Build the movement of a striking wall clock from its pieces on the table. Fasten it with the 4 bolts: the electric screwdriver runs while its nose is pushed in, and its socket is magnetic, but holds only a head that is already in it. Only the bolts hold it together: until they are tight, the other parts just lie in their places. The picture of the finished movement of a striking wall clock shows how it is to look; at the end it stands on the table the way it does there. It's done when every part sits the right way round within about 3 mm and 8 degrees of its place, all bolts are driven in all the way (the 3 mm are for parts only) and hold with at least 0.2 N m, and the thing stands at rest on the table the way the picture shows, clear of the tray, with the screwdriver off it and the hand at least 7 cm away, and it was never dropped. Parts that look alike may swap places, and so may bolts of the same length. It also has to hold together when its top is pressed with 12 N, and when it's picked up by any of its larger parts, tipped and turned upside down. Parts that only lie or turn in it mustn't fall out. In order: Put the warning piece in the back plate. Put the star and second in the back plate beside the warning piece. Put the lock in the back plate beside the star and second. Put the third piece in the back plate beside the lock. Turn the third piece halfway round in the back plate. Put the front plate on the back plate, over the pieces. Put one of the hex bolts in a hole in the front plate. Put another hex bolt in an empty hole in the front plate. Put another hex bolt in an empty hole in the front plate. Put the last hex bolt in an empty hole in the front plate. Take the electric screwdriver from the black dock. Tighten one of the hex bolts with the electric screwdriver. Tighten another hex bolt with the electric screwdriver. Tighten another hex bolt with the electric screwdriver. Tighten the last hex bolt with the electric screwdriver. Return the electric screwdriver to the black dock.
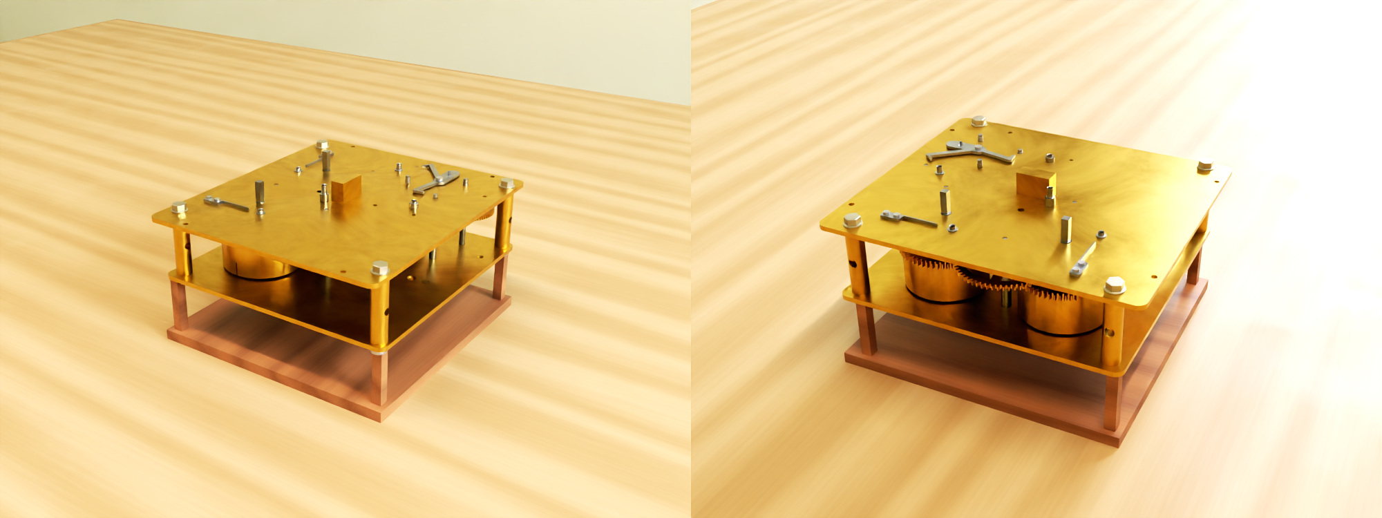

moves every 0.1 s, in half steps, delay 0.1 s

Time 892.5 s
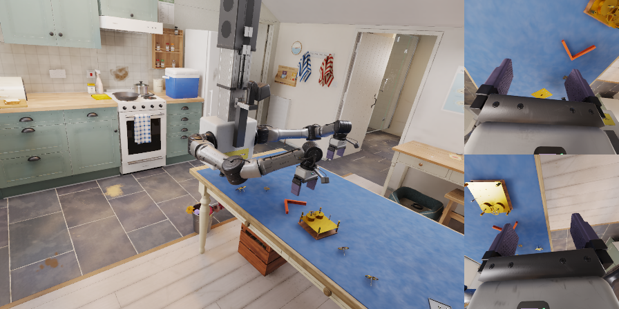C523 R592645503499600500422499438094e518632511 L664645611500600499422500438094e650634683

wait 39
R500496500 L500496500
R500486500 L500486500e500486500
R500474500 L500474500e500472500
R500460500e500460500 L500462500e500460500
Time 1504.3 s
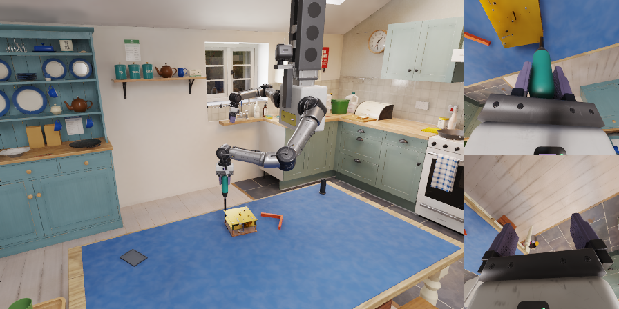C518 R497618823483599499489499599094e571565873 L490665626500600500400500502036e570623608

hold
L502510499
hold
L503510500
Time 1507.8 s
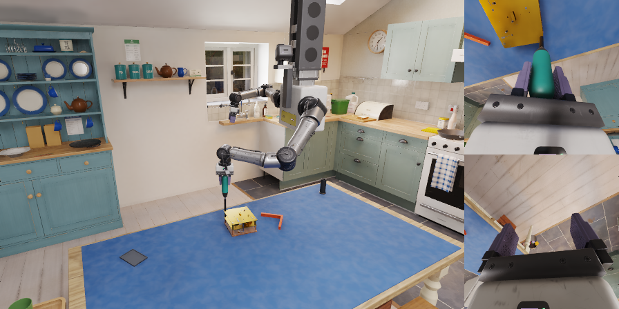C518 R497618824483599499489499599094e571565873 L490665626499600500400499502036e570624608

L500478500
L498474501
L497460500
L497450500
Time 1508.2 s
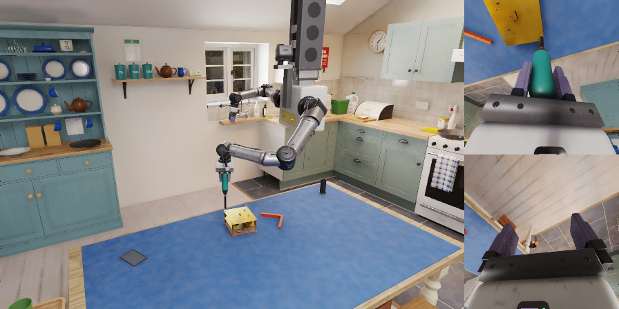C518 R497618824483599499489499599094e571565873 L490660626500600500400500501036e570622607

L499454498
L499468498
L500484500
hold
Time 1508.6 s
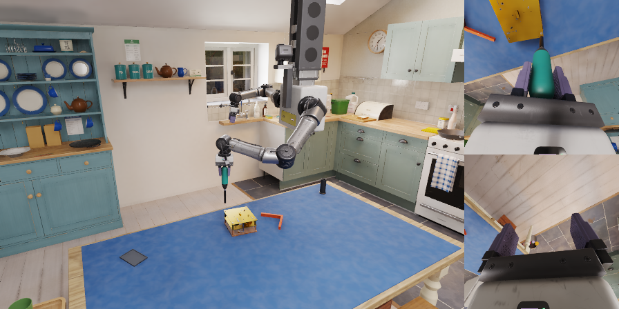C518 R497618824483599499489499599094e571565873 L490652626500600500400500502036e568619606

L500496500
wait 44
B500500502
B501500506
B503500511
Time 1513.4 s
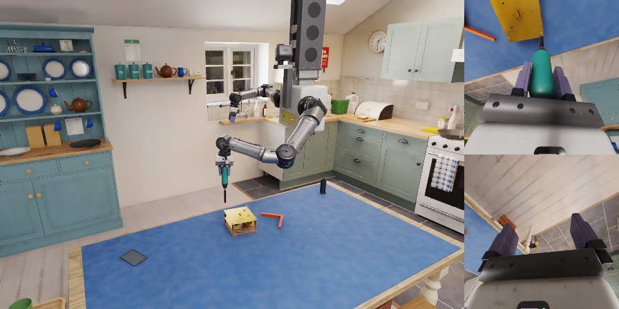C518 R497618823483599499488499599094e569565873 L490652625500600500400500501036e569619606

B505501517
B506502523
B507501528
B508501533
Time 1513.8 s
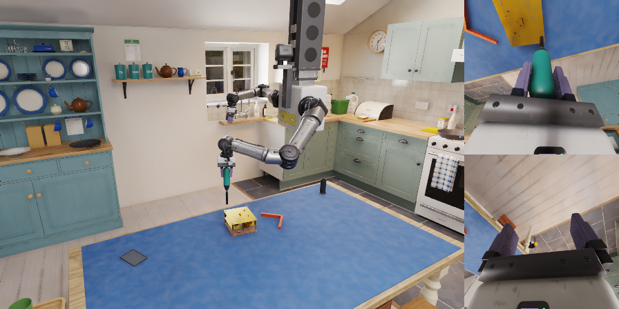C518 R491618817484599498484499599094e562565870 L493652619500600500400500497036e573619603

B510502538
B513502543
B515501548
L497498500 B516500552
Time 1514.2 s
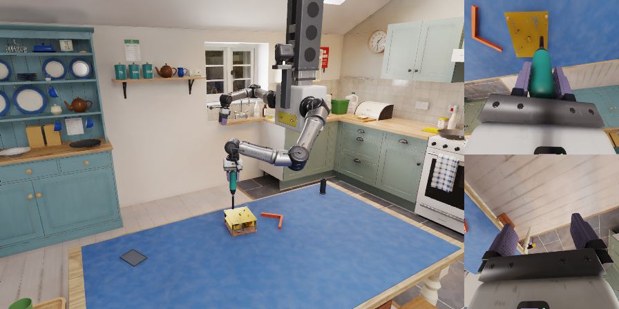C518 R478618801484599496473499596094e542565862 L503652604500600500401500485036e583619597

B518500557
B521500561
B523499565
B525497568
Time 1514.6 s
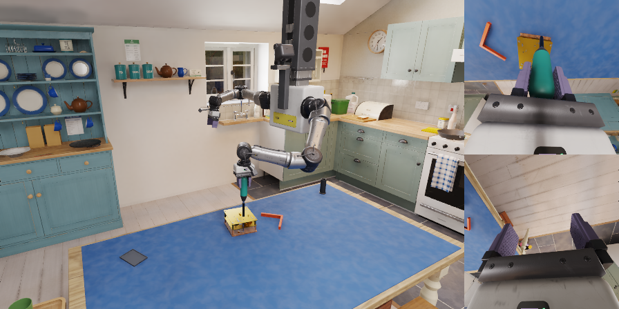C518 R460618774485599494457499590094e513565845 L517652585500600500405500469036e598619592

B526495571
B528494574
B530492577
B532489580
